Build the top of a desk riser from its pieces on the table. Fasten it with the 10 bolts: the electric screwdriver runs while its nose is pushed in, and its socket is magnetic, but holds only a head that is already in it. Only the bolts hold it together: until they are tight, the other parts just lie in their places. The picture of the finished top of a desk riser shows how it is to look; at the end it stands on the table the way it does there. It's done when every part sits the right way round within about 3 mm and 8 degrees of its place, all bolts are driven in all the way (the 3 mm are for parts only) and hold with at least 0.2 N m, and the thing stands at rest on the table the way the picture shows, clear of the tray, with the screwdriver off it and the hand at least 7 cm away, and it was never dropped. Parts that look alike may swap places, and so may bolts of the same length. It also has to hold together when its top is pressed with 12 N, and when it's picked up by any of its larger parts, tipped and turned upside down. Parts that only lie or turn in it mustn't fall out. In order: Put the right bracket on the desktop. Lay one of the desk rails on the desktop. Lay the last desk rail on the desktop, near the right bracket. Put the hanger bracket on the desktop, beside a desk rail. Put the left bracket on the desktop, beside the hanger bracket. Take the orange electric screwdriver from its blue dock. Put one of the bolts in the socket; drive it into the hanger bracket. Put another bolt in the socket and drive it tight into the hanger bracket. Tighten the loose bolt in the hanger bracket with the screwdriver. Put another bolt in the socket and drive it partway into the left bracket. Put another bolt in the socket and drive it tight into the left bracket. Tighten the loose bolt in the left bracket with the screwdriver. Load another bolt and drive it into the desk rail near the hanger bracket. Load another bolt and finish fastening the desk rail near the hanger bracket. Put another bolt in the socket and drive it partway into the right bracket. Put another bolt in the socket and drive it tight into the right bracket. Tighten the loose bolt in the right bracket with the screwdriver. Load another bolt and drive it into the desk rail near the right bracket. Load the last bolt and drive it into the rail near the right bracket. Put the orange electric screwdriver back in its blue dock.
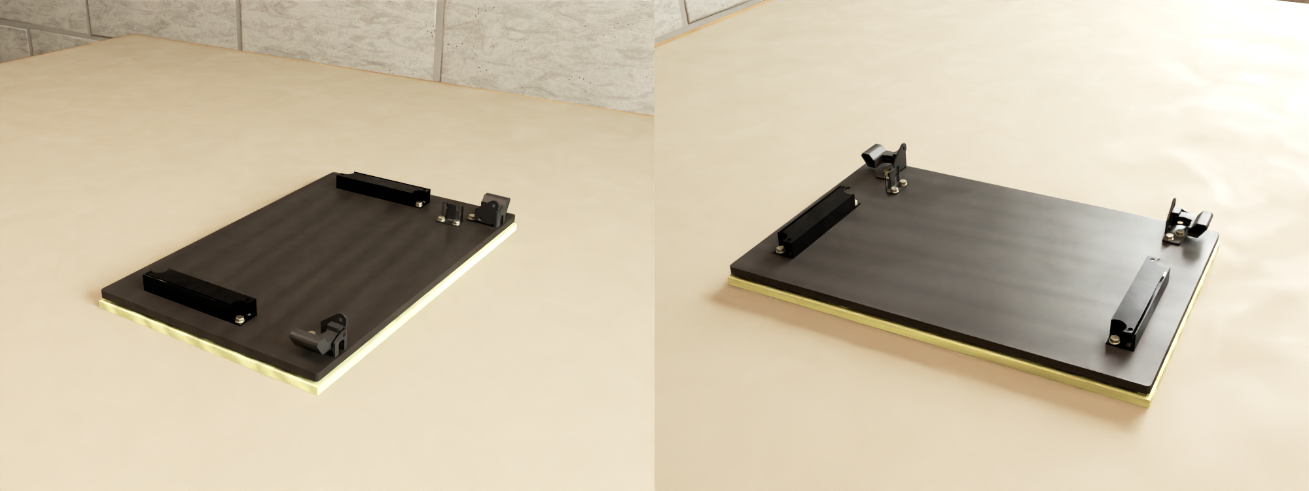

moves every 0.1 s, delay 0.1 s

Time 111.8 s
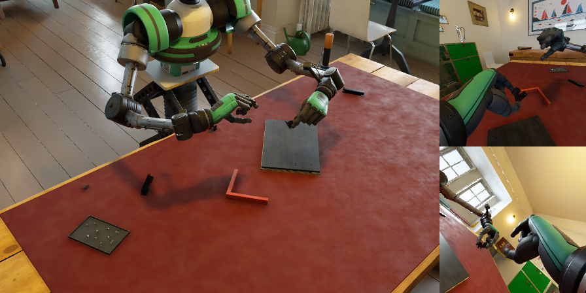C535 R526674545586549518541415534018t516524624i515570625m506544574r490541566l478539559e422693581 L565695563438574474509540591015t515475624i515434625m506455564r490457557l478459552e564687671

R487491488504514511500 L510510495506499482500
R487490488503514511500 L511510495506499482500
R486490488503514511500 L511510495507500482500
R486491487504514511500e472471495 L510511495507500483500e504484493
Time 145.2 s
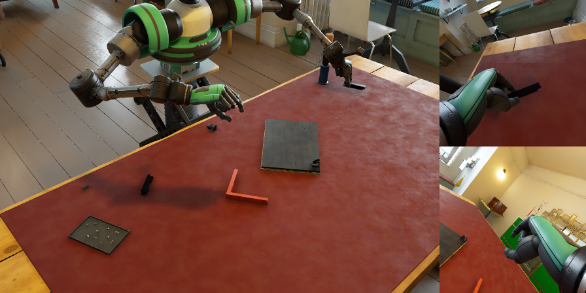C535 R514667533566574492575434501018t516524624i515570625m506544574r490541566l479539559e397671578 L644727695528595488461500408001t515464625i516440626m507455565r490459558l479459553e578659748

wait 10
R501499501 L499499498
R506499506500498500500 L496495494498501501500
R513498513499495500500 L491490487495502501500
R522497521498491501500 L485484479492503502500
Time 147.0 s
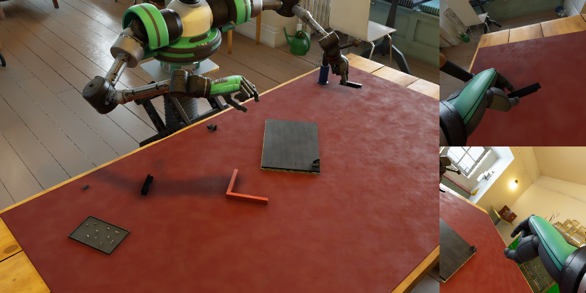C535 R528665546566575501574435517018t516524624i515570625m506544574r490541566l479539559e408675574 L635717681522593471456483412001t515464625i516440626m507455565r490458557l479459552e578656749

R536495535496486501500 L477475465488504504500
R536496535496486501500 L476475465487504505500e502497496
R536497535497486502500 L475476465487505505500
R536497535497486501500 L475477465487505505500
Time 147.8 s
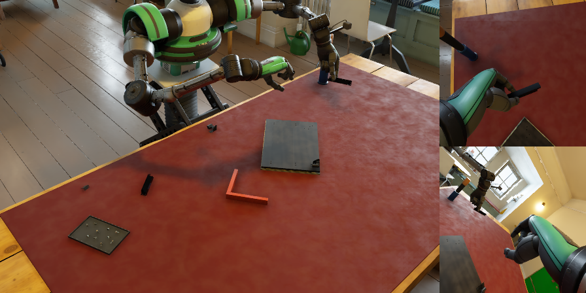C535 R558664576558579520562441552018t516524624i515570625m506544574r490541566l479539559e442676571 L614697650505578438450448431001t515464625i516440626m507455565r490458557l479459552e580658744

R536502534497487501500 L475481462486505505500e506509484
R536502534497488501500 L475483461486505505500
R535501534496488501500 L475482461486505504500
R533503533497488501500 L474484462487505505500
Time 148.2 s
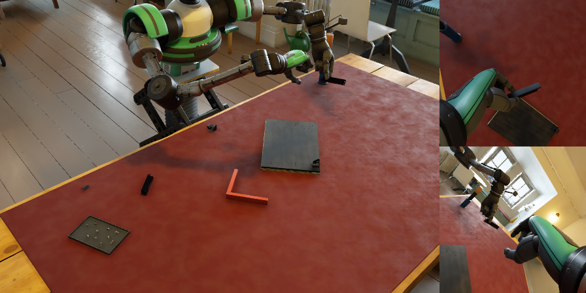C535 R573665591552581526553445565018t516524624i515570625m506544574r490541566l479539559e460672574 L603688633495565424450433446001t515464625i516440626m507455565r490458557l479459552e582662737

R530502529497490501500 L474484462487505505500
R522501521498493500500 L476484464487504505500
R514500513499495500500 L478485468488504504500e502508481
R506499506 L483489476491503503500
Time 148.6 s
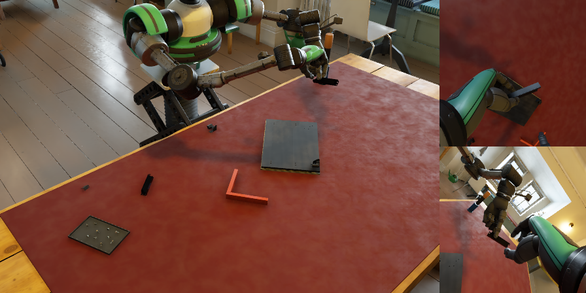C535 R584666602547583530544448573018t516524624i515570625m506544574r490541566l479539559e476667581 L592681617486549414452421462001t515464625i516440626m507455565r490458557l479459552e584668728

L489493484494502502500
L495497493
hold
R500500500
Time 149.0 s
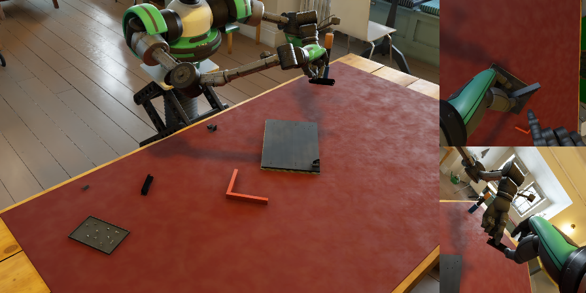C535 R585666603547583531543448574018t516524624i515570625m506544574r490541566l479539559e478666583 L588679611483543411453417469001t515464625i516440626m507455565r490458557l479459552e584670723

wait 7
Li501508497
hold
hold
hold
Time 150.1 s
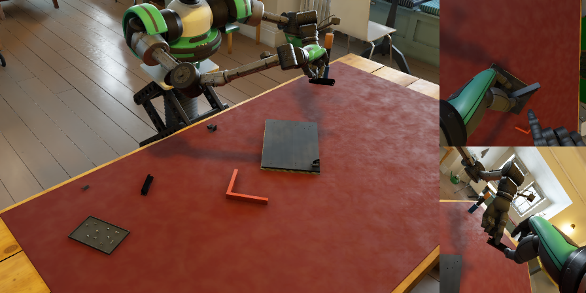C535 R585666603547583531543448574018t516524624i515570625m506544574r490541566l479539559e478666583 L588679611483543411453417469001t515464625i516440625m507455565r490458557l479459552e584670723

hold
hold
R502503501499501500500
R505508503499502501500
R507513505499502501500
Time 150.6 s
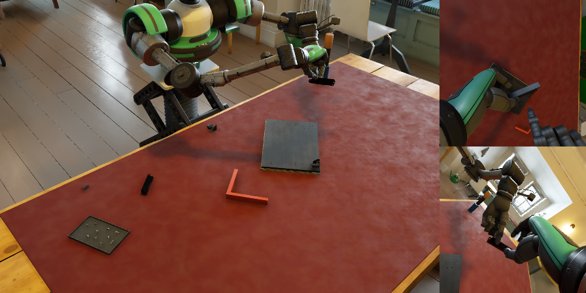C535 R585667603547583530544449574018t516524624i515570625m506544574r490541566l479539559e478666583 L588679611483543411453417469001t515464625i516440625m507455565r490458557l479459552e584670723

R509516506499503501500
R509516506
R507513505
R506511504
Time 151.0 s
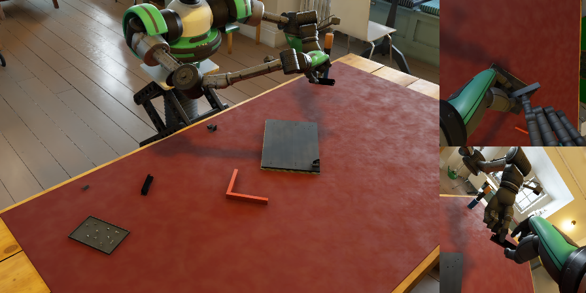C535 R589673605547584528547450573018t516524624i515570625m506544574r490541566l479539559e479668585 L588679611483543411453417469001t515464625i516440625m507455565r490458557l479459552e584670723

R505510503
R504507502
hold
hold
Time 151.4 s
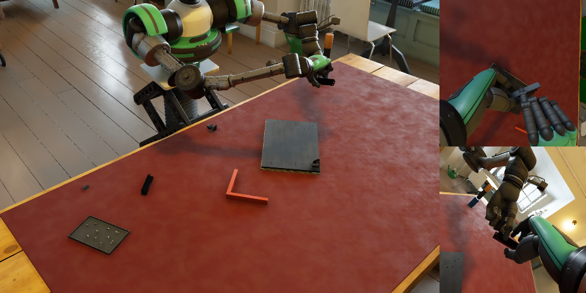C535 R591677606547584528546450573018t516524624i515570625m506544574r490541566l479539559e481669587 L588679611483543411453417469001t515464625i516440625m507455565r490458557l479459552e584670723

hold
Rt499504500i500496500
Li501508498
Rt499504500i500495500
Rt500504500i500495500
Rt500504500
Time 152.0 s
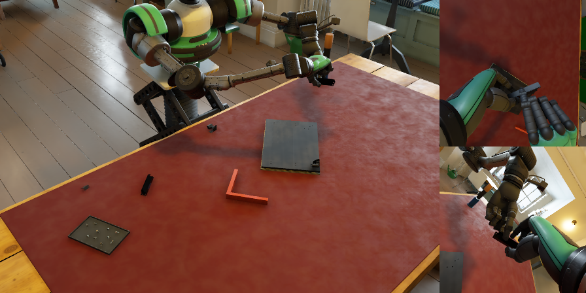C535 R591677606547584528547450573012t515527624i515566625m506544574r490541566l479539559e481669587 L588679611483543411453417469001t515464625i516440625m507455565r490458557l479459552e584670723

Rt500504500i500495500
Rt500504500i500495500
Rt500501500i500499500
Rt501505498i501495498m500500499r500500499l500501499
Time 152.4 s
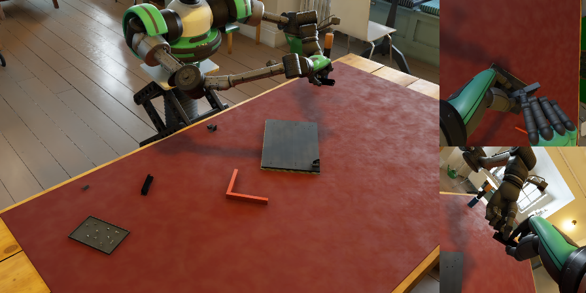C535 R591677606547584528547450573007t515531625i515562626m506544574r490541566l479539559e481669587 L588679611483543411453417469001t515464625i516440626m507455565r490458557l479459552e584670723

Rt501507498i501493498m500500497r500500497l501500497
Rt501508498i501492498l501501497
Rm500500497r500500497
Rm500500497r500500497l500500498
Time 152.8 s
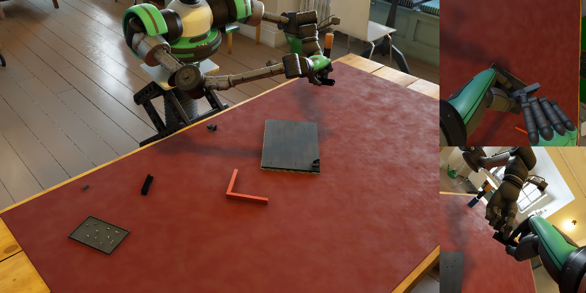C535 R591677606547584528547450573006t515532624i515561626m506544572r490541563l479539557e481669587 L588679611483543411453417469001t515464625i516440626m507455565r490458557l479459552e584670723

Rm500500497l500500498
Rm500500497r499500497l500500498
Rm500500497l500501498
Rm500500497r500501498
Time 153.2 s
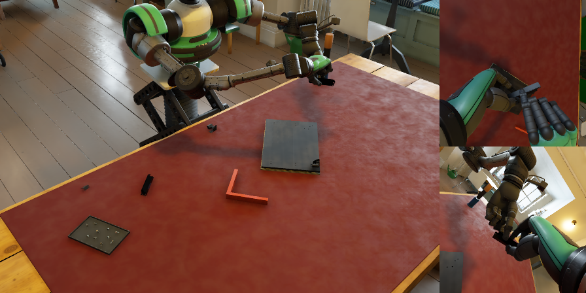C535 R591677606547584528547450573006t515532624i515561626m506544568r490541560l479540554e481669587 L588679611483543411453417469001t515464625i516440626m507455565r490458557l479459552e584670723

Rm500500497r500501498l500501499
Rl500501499
Rr500501499 Lt501493498
Lt500497499i500504499
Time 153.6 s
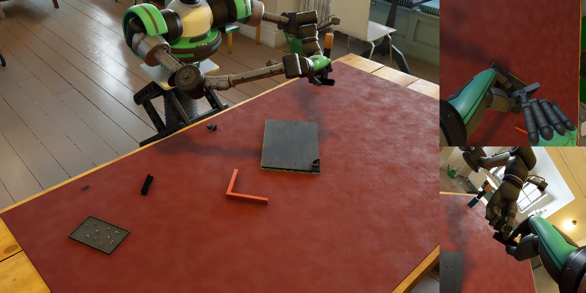C535 R591677606547584528547450573006t515532624i515561626m506544564r490542558l478541553e481669587 L588679611483543411453417469001t515464625i516440626m507455565r490458557l479459552e584670723

Lt500501500i500499500
hold
Lt500501500i500498500
Lt500502500i500498500
Lt500503500i499497500
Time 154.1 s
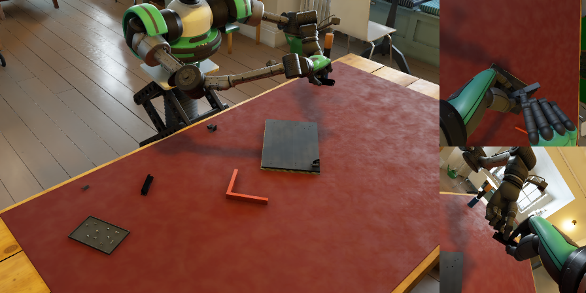C535 R591677606547584528547450573006t515532624i515561626m506544564r490542558l478541552e481669587 L588679611483543411453417469004t515465625i515438626m507455565r490458557l479459552e584670723

Lt500506500i499496500m500501503r500500502l500501502
Li500498500m500501505l500500503
Lm499500505r500501506l500501503
Lm499499504l500500503
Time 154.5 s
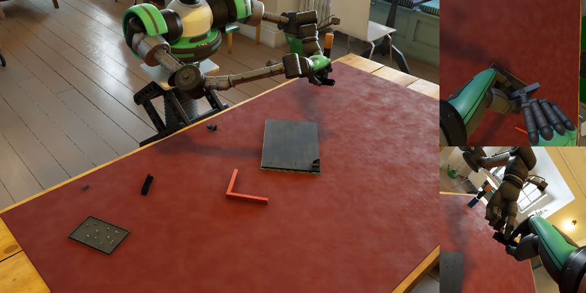C535 R591677606547584528547450573006t515532624i515561626m506544564r490542558l478541552e481669587 L588679611483543411453417469010t515470625i515434626m507456567r490458559l478459554e584670723

Lm499499503r500500503
Lm500500502r500500502l500500502
Rt500507498 L500497504m500500502r500500502
L501494511m500500502
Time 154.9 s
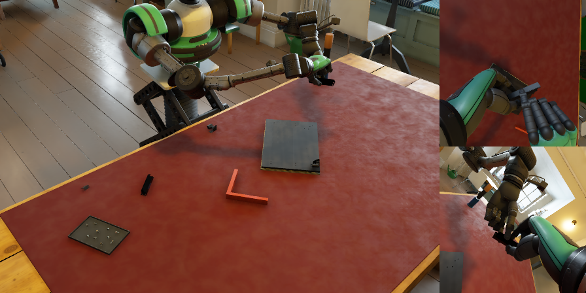C535 R591677606547584528547450573006t515532624i515561626m506544564r490542558l478541552e481669587 L588679611483543411453417469012t515471625i515434626m506456571r490459564l478460557e584670723

L503490519m500500502r500501502l501501502
L505488525
L505489524
L503491519
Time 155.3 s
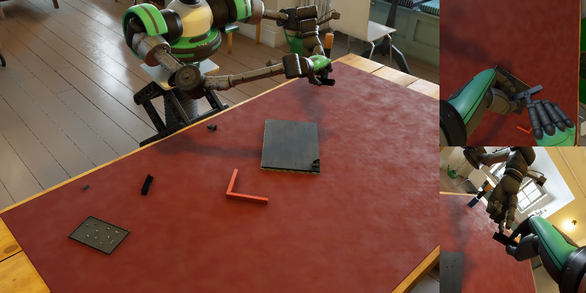C535 R591677606547584528547450573006t515532624i515561626m506544564r490542558l478541552e481669587 L590675618484543411453417469011t515471625i515434626m506456573r490460566l479461559e584667730

L502494511
L501497504
L500499501
hold
